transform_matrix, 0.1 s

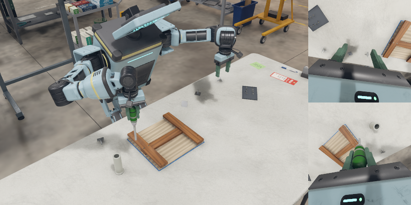R 485 -278 309, 0 0 -100, -41 -91 0, 31. L 470 339 282, 0 -1 -100, 0 -100 1, 70. Base. Camera 1340 -779 1122, -65 47 -60, 61 79 -4
right matrix: 0.913 -0.409 -0.001 0.485 -0.409 -0.913 0.001 -0.278 -0.001 0.000 -1.000 0.309; gripper: 0.031
left matrix: 1.000 -0.001 -0.003 0.470 -0.001 -1.000 -0.006 0.339 -0.003 0.006 -1.000 0.282; gripper: 0.070
base: 0.000 0.000 0.000

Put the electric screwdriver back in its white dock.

right matrix: 0.894 -0.448 -0.001 0.489 -0.448 -0.894 0.001 -0.327 -0.001 0.000 -1.000 0.312; gripper: 0.000
left matrix: 1.000 -0.001 -0.002 0.470 -0.001 -1.000 -0.006 0.339 -0.002 0.006 -1.000 0.282
